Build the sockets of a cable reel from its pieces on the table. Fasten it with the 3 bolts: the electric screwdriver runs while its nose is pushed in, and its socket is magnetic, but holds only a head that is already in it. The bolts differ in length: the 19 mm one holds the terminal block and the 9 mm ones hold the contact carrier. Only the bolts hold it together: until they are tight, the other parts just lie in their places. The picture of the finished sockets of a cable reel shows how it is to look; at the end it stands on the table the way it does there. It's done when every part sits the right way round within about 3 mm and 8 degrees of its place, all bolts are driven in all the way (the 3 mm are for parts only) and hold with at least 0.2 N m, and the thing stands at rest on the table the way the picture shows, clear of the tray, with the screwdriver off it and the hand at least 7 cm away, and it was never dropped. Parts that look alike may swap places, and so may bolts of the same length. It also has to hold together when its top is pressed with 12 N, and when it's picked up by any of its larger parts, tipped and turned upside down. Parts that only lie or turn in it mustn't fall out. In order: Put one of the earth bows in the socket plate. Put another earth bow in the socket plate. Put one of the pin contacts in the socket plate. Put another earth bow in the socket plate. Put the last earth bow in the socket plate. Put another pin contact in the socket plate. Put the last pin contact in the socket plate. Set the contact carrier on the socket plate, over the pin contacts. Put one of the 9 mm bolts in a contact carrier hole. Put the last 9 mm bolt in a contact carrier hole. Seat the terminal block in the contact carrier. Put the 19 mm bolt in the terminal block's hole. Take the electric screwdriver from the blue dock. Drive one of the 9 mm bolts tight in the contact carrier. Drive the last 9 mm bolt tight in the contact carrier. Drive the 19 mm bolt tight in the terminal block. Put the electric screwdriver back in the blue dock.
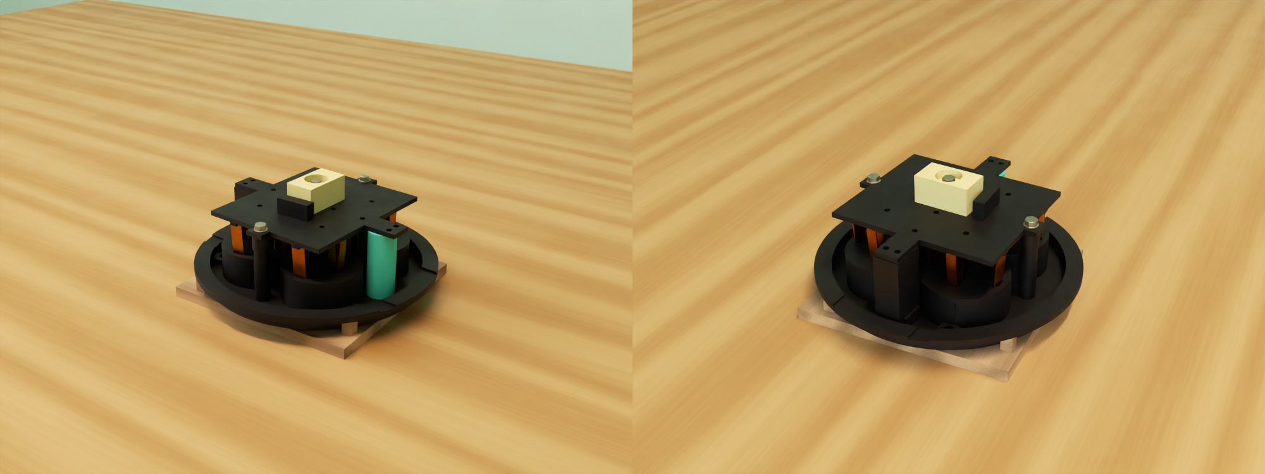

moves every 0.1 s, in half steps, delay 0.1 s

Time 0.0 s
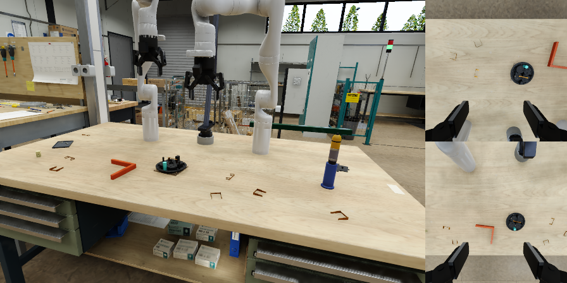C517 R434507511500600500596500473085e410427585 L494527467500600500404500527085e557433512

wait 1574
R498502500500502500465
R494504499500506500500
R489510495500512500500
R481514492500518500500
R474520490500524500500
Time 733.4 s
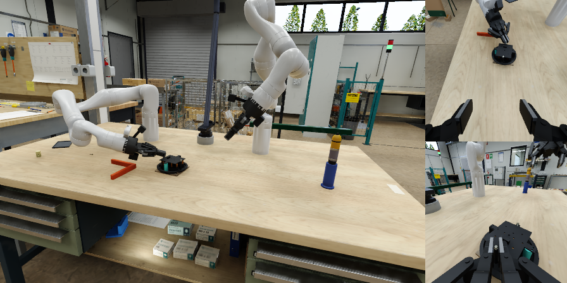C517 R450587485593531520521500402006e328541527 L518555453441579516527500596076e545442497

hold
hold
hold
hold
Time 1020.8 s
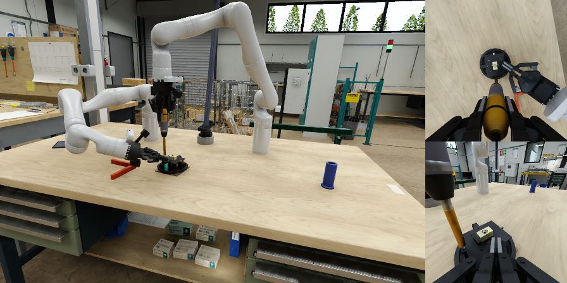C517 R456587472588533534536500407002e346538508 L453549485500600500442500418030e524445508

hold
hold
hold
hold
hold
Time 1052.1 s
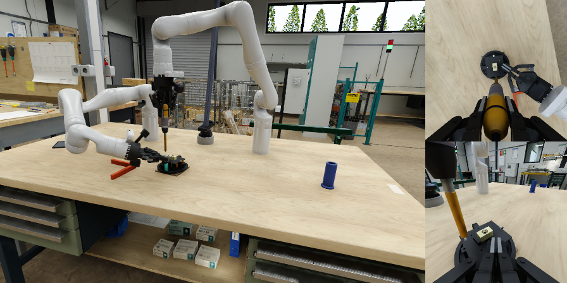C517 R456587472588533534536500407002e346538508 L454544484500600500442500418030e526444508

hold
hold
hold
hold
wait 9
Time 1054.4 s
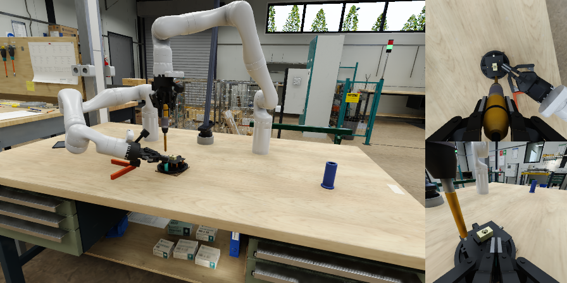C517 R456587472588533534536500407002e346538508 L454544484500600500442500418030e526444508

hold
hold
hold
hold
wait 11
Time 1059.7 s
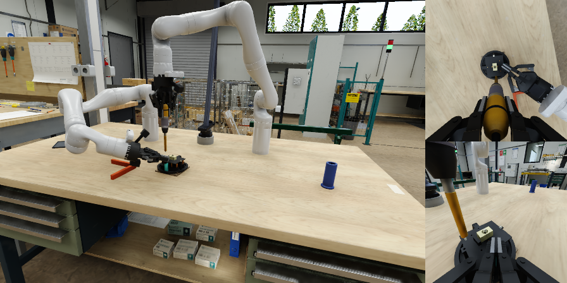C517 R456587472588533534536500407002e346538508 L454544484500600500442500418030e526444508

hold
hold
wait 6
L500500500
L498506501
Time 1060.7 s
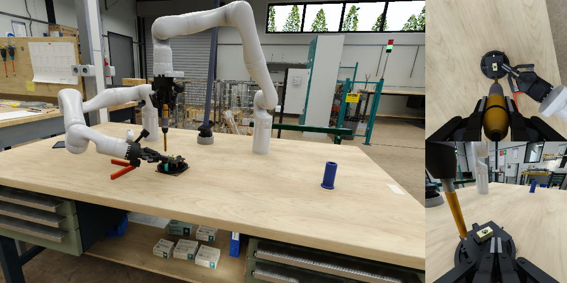C517 R456587472588533534536500407002e346538508 L454544484500600500442500418030e526444508

L495512503
L493518504
L493516504
L497512503
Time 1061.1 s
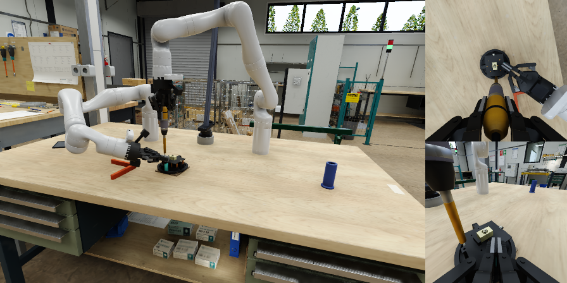C517 R456587472588533534536500407002e346538508 L453547485500600500442501418030e525445508

L500506500
hold
hold
L500500500
hold
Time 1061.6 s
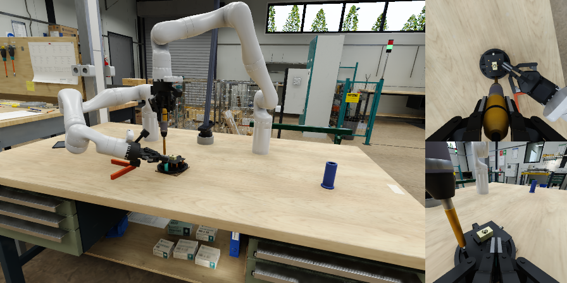C517 R456587472588533534536500407002e346538508 L453549485500600500442500418030e524445508

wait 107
L500500502
L500502502
L500504502
hold
hold
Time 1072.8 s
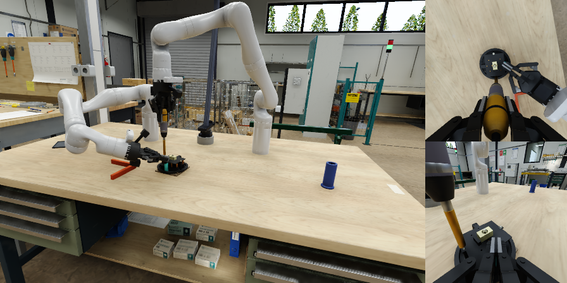C517 R456587472588533534536500407002e346538508 L452549485500600500442500418030e524445508

L500498500500502500500
hold
hold
hold
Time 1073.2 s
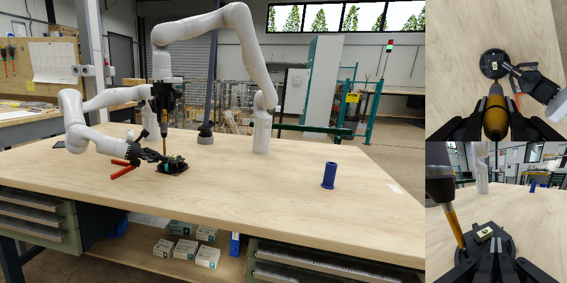C517 R456587472588533534536500407002e346538508 L452549485500600500441500419030e524445508

hold
hold
hold
hold
hold
hold
hold
hold
hold
hold
hold
hold
hold
hold
hold
hold
hold
hold
hold
hold
hold
hold
hold
hold
hold
hold
hold
hold
hold
hold
hold
hold
hold
hold
hold
hold
hold
hold
hold
hold
hold
hold
hold
hold
hold
hold
hold
hold
hold
R500510502
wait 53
L500502500
L500504500
L500504500
L500502500
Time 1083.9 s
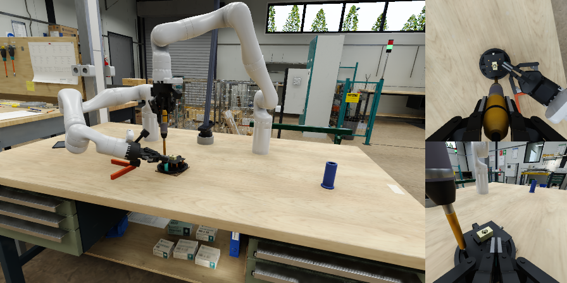C517 R456587472588534534536500407002e346538508 L453550485500600500441500419030e524445507

hold
hold
L500500500
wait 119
L500504500
L500508500
L500510498
L500512498
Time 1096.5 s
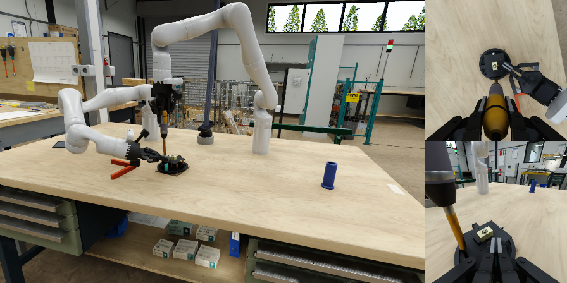C517 R456587472588534534536500407002e346538508 L453550485500600500441500419030e523445507

hold
L500512500
hold
L500512500
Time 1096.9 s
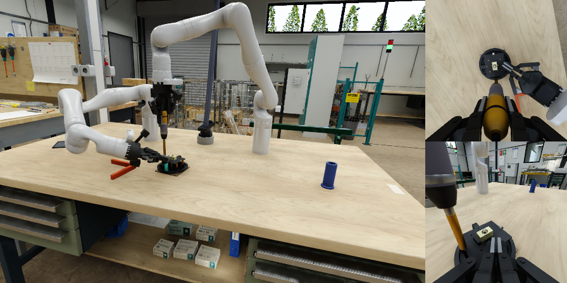C517 R456587472588534534536500407002e346538508 L452551485501600501441501419030e523446507

L500512500
hold
L500512500
hold
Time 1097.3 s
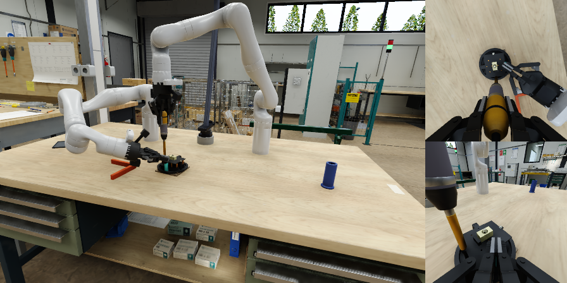C517 R456587472588534534536500407002e346538508 L452551485501600500441501419030e523446507

L502512499
L500512500
hold
L500514498
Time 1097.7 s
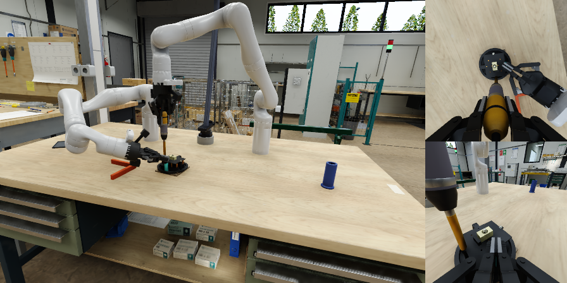C517 R456587472588534534536500407002e346538508 L452552485501600500441501419030e523446507

hold
hold
L500514500
hold
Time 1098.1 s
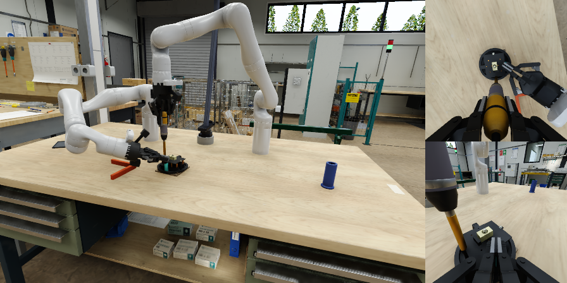C517 R456587472588534534536500407002e346538508 L452552485501600501441501419030e523446507

hold
L502514500
hold
hold
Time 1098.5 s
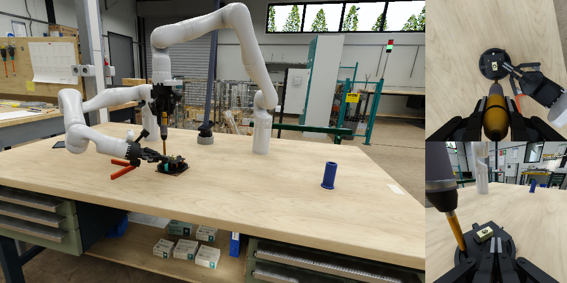C517 R456587472588534534536500407002e346538508 L452552485501600501441501419030e523446507

L500514500
hold
L500516500
hold
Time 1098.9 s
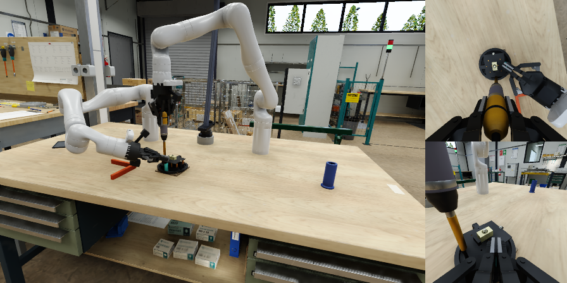C517 R456587472588534534536500407002e346538508 L452552485501600500442501419030e523446507

hold
hold
hold
hold
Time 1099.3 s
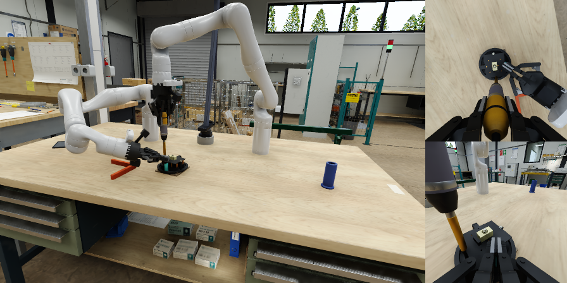C517 R456587472588534534536500407002e346538508 L452552485501600501441501419030e523446507

hold
hold
hold
hold
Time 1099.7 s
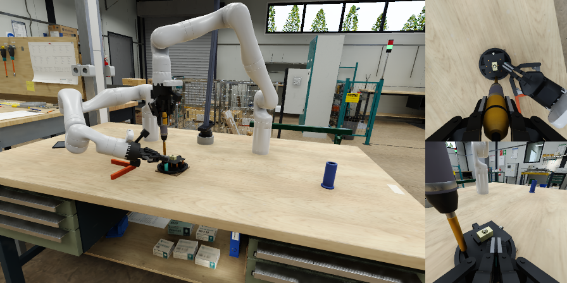C517 R456587472588534534536500407002e346538508 L452552485500600500442501418030e523446507

hold
hold
Le505506481
hold
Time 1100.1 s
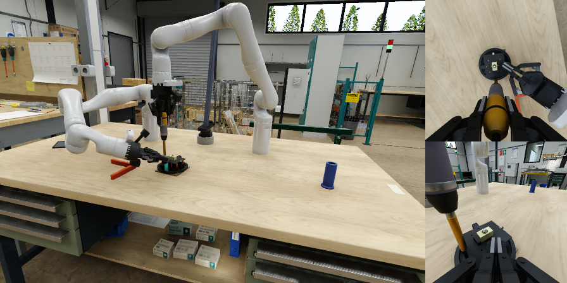C517 R456587472588534534536500407002e346538508 L452552485501600500442501419030e523446507

hold
hold
hold
hold
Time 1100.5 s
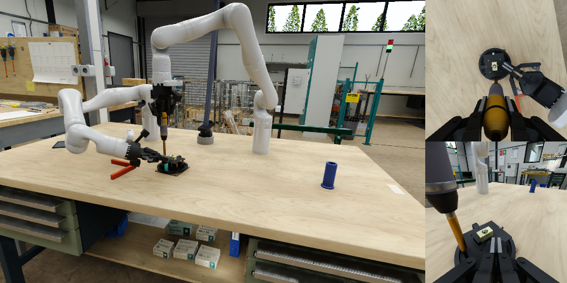C517 R456587472588534534536500407002e346538508 L452552485501600500442501419030e524447505

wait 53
L502512500
L502506500
L500496500
L500486500
